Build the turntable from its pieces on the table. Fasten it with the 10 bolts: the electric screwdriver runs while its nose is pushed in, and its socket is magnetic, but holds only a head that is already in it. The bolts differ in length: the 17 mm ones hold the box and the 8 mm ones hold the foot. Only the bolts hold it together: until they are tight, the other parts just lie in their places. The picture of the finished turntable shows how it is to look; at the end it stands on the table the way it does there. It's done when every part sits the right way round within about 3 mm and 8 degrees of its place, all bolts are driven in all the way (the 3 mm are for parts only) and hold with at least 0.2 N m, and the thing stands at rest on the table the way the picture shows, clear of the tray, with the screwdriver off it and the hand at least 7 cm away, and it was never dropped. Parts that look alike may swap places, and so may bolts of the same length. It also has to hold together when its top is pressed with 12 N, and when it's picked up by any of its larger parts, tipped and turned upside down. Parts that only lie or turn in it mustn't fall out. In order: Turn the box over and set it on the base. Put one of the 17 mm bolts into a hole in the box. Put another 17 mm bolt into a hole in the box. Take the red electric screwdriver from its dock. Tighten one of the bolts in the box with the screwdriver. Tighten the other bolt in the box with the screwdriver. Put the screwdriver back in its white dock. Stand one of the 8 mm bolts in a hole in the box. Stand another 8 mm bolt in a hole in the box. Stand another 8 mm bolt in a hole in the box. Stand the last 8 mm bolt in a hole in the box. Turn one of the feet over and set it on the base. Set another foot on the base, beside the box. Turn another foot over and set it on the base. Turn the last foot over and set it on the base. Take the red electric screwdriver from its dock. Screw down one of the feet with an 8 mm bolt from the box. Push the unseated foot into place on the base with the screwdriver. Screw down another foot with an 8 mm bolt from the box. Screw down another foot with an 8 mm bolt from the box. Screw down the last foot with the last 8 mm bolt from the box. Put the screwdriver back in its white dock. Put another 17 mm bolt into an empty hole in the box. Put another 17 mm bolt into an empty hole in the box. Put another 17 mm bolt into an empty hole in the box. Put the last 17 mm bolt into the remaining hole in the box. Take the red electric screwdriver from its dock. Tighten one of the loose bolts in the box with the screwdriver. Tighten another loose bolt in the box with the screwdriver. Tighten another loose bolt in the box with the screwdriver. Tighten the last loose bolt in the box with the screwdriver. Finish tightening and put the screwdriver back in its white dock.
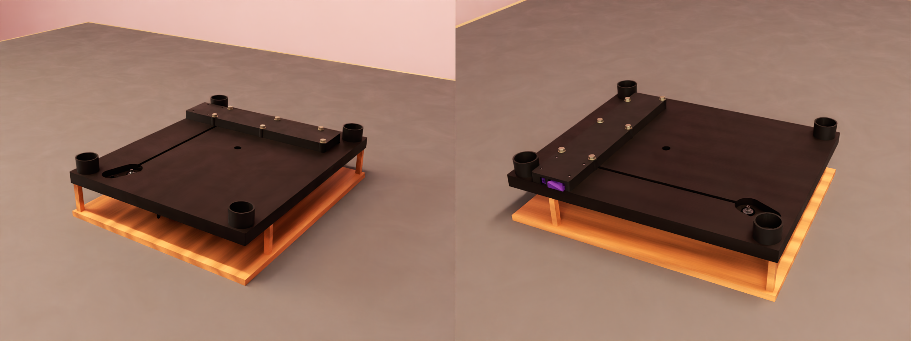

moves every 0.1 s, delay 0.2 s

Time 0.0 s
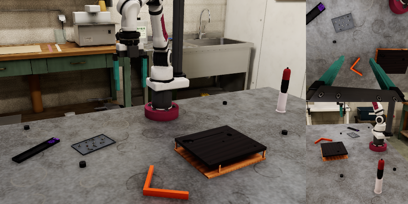C520 R482568471499600498592502538080

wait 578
R495503499499502500500
R488508499498504499495
R478514498496507499500
R470520498495510498494
R463525498493512498500
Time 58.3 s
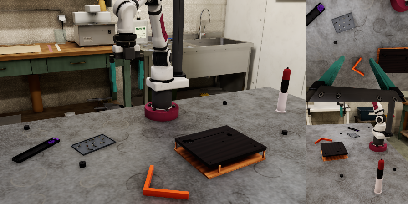C520 R478571470499600496594502534075

R459527499492513499500
R457527501492513500500
R457527503493513500495
R457527505493514500500
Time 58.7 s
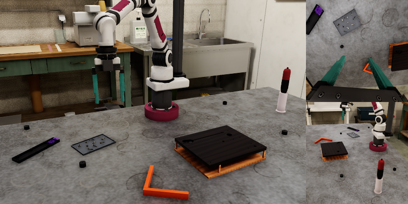C520 R462582470501599486599501516073

R457527506492514501500
R457526508492513502500
R457526510492513502500
R457525512493513502500
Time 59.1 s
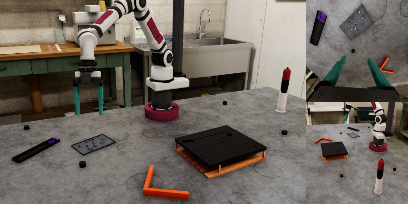C520 R442593472498597475600501496068

R457525514493513502503
R458525516493513503500
R459525517493513503500
R459525519493513503497
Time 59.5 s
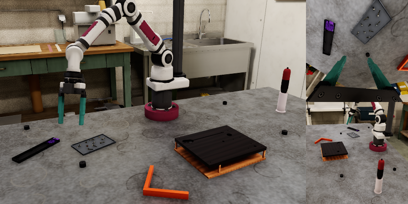C520 R423604478491593466597501476068

R459525521494513504500
R461524522494512504500
R465521522495511504500
R472517518496509503500
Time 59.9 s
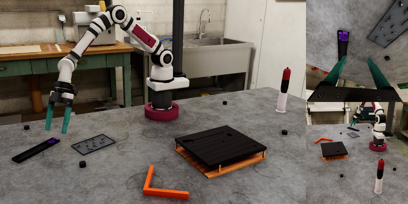C520 R406615487480589459591501458066

R482512512497506503500
R490506507499503502500
hold
hold
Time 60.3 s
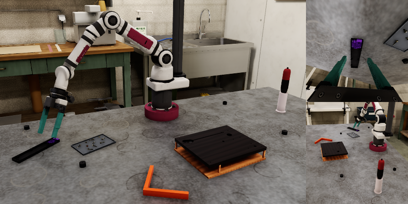C520 R396622493473586457586501449066

hold
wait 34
R500501500500500500495
R500503500
R500505500500500500495
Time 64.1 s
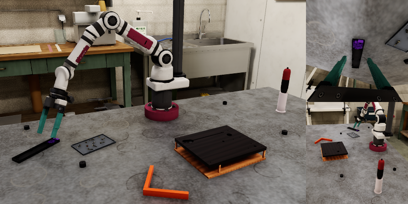C520 R395622494472586457586502448066

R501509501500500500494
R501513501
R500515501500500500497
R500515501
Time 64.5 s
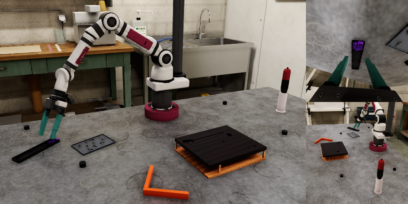C520 R395625494472586457586502448055

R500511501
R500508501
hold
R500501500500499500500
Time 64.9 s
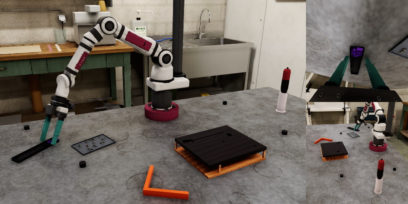C520 R395631494473586457586502448052

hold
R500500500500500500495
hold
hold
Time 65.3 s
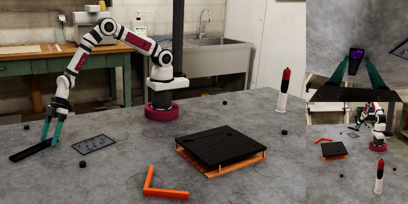C520 R395632494473586457586502449052

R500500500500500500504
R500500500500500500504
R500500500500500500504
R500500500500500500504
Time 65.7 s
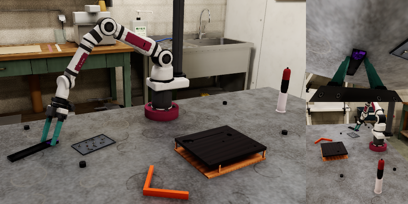C520 R395632494473586457586502449045

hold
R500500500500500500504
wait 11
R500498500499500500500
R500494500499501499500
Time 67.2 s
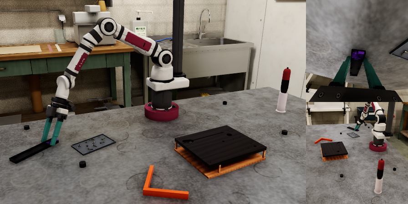C520 R395632494473586457586502449040

R501488499498503497500
R502481498496506493500
R502477498493509488500
R503476497491513483500
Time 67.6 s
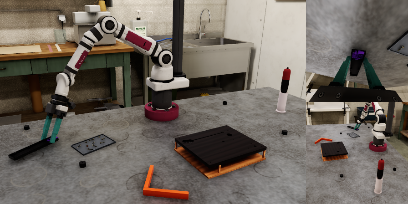C520 R395628494474586456584498446040

R504476495490515480500
R504477495490516480500
R504479495490516479500
R504480495490515478500
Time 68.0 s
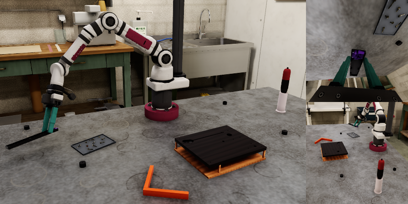C520 R396617493486585449567470432040

R504481496490515478500
R504482496491515478500
R504484496491514478500
R505485496492514477500
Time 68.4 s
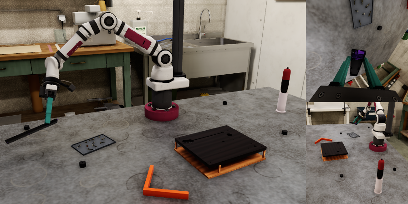C520 R398609492500579439535443426040

R505487496492514477500
R504488496492513477500
R504489496493512476500
R505490496493512475500
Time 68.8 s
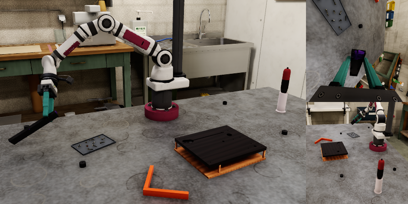C520 R400604491510571430501430429040

R505491495493512475500
R504493496494511475500
R504494496494510475500
R505496496494510475500
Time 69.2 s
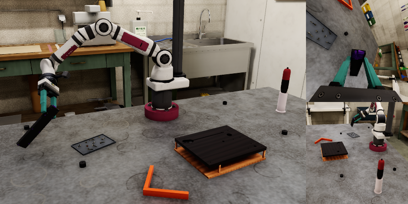C520 R402600489521555420457432441040

R505497496494509474500
R504498496494508474500
R504499496494507474500
R504501496494507474500
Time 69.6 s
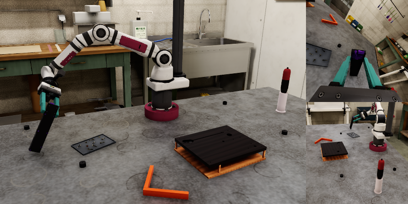C520 R404599488527541413429448453040

R504503496494506474500
R505505497495505475500
R504506497496504478500
R502507498496503484500
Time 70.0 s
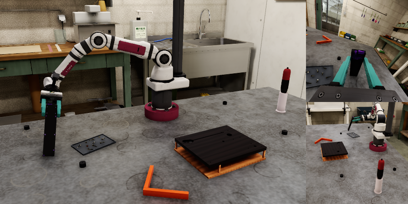C520 R407600486530519407408482466040

R502509498497501490500
R501508499
R502508499
hold
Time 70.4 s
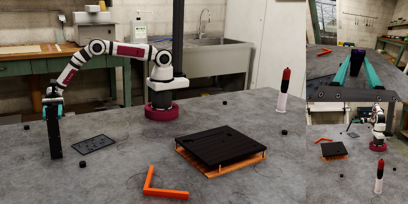C520 R408603485530506405405500470041

hold
hold
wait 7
R501504499503500501500
R500506502507500502500
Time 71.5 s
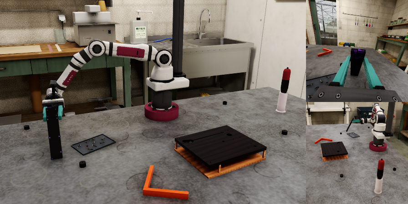C520 R408603485530507405405500470040

R499509507511500504500
R498513513518500506500
R496516518524500507500
R494518520526499508500
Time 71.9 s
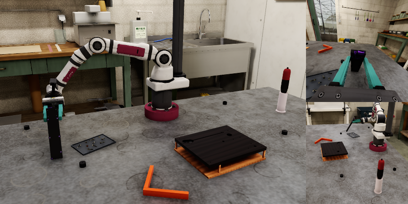C520 R408605488530518406405501470041

R494520520527499509500
R494522518528500509500
R494522518528500509500
R495522516528500509500
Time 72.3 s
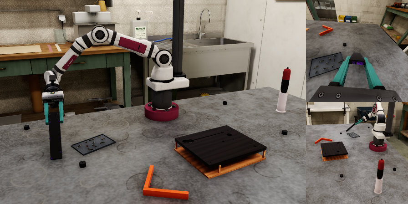C520 R405612497526554420405502470041

R495523514528500509500
R496524512528500509500
R497526510528500509500
R497526507527500508500
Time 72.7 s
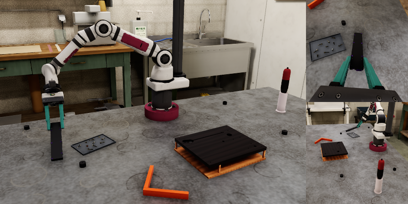C520 R403622503518584449404503471040

R497524505525499508504
R498518504519499507500
R499512502513500505500
R499507501507500503500
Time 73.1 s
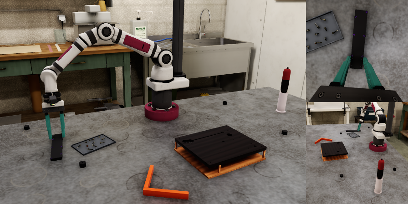C520 R402632506508598483404503472039

R499507500
hold
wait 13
R500504500500499501515
hold
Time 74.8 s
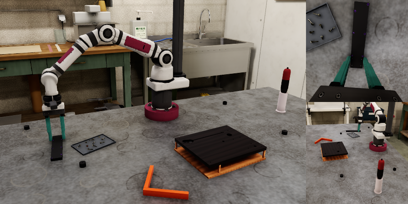C520 R402633506505600492404502473039

hold
R499500499
R499499499
R500497500500500500500
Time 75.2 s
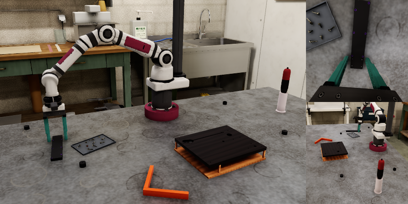C520 R402634507504600492404502472054

R500494500
R500490500
R500487500
R500488500
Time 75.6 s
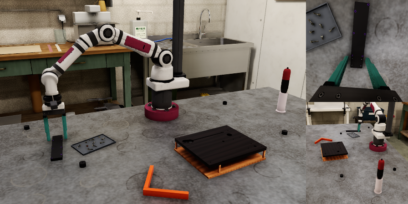C520 R402632506504600492404502472054

R499492500
hold
hold
hold
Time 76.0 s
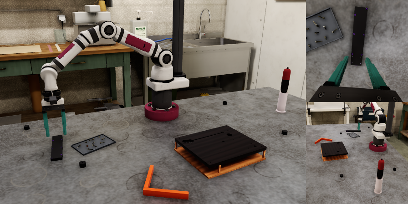C520 R402628506504600492404502472054

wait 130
R501499501500498500505
R503499501500494500500
R506499502499487499503
R510499503498479499500
R512499504498473499500
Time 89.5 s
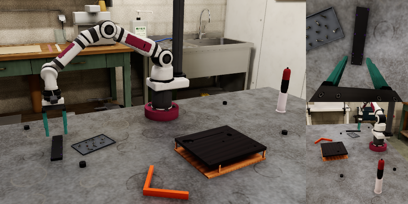C520 R403627507505600492405502468059

R512498503498469498500
R512499503498468497503
R510499503498468497500
R509499502499467497500
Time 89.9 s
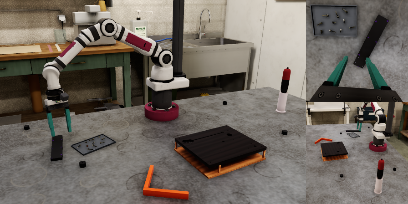C520 R406627508509599491421502439057

R509498501499466497500
R507498501499467497503
R506499500500467497500
R505499499500467497500
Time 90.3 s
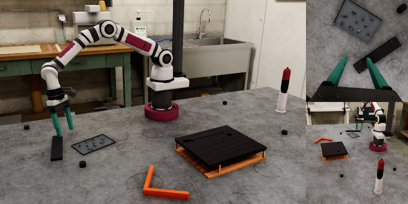C520 R410626508517599496466502406060

R503499498500467497500
R502499497501468497503
R501498497501468497500
R500498496501467497500
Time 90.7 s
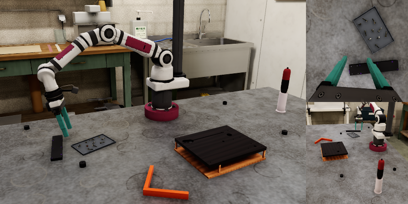C520 R412626507521598505516502401063

R499499495501467498500
R497499494502467498500
R496499493502467498500
R495499492502467498500
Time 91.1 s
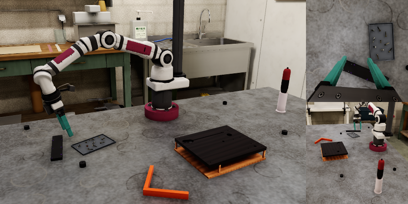C520 R412625504519597517562502421066

R494499491503467499500
R493499490503467500500
R491499490503468500500
R490498489503468500500
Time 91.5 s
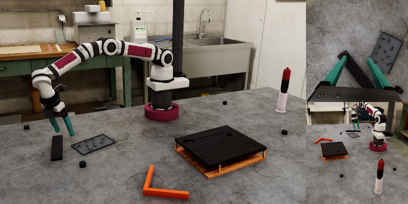C520 R411625500510595529592502461066

R490499488502469500500
R490499489502473500500
R492499492502481501500
R495499495501488501500
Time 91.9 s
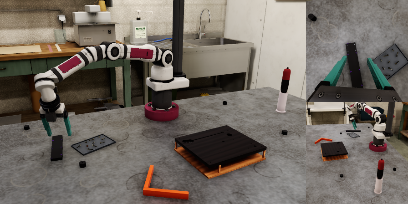C520 R408624495495594534600502509066

R498500497
hold
hold
hold
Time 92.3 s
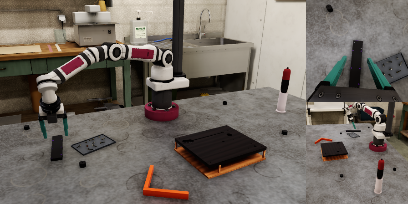C520 R406624492488593534596502529066

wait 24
R500501500500500500495
R500503500
R500507500500500500489
R500512500
R500515500500500500497
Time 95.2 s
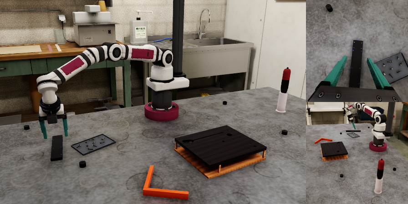C520 R406625492487593534596502529061

R500515500
R500513500
R500510500
R500506500
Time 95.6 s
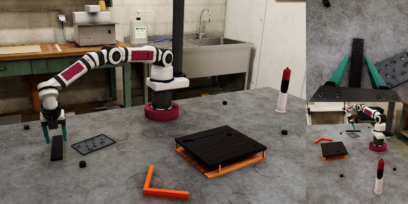C520 R406630492488593534596502529052

hold
hold
hold
R500500500500500500468
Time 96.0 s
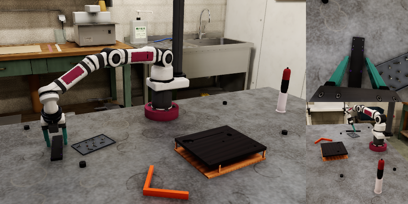C520 R406633492487593534596502529052

hold
hold
hold
hold
hold
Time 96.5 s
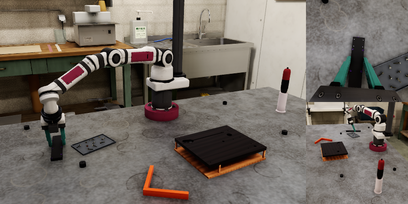C520 R406633492487593534596502529038

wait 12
R501497499
R503493497
R510490490
R519489483500499500500
R528491476
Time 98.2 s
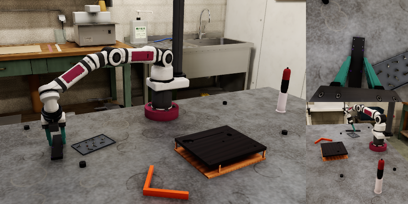C520 R407631491487593534596502529038

R535494471500499499500
R539496469
R541497471500499499500
R543496473
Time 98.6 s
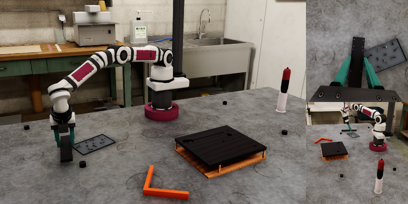C520 R420628480487593534595503531038

R543496475499499500500
R544497477499498500500
R546497479
R547496481500499499500
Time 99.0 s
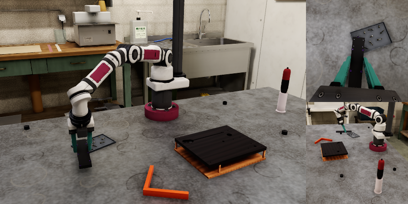C520 R439626468485593533595503532038

R548496483
R549496485500499499500
R549495487
R550495489500499499500
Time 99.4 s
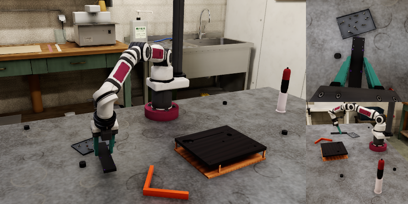C520 R460625460485593533594503534038

R550496492500498499500
R550496494
R550496496500499499500
R550497499500499499500
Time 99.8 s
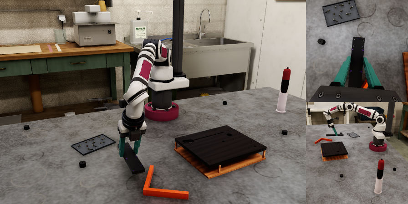C520 R479623456484593533593503536038

R550496502500499499500
R551495504500498499500
R550496507
R549496509501499499500
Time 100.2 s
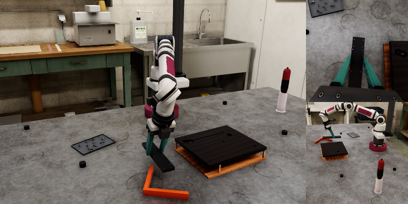C520 R504621456484593532592503539038

R549496512501499499500
R548496515500499499500
R548495516500499499500
R547495518501499499500
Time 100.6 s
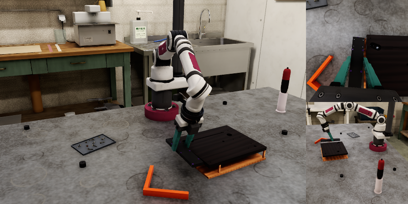C520 R526619460483593532591503541038

R547496521501499499500
R545496523500498499500
R544495524
R542495527501499500500
